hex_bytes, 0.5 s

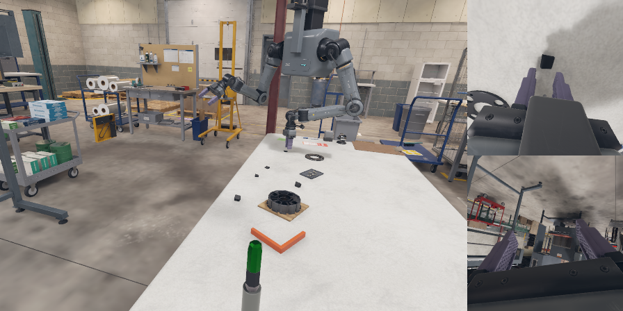R -175 227 1669, -72 58 -38, 64 35 -68, 94. L 387 513 1626, 0 100 0, -14 0 99, 30. Base. Camera 549, 1 34 94, 100 -4 0

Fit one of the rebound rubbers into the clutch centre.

8008008008008008000008047FB8DB800800800ADE800800800
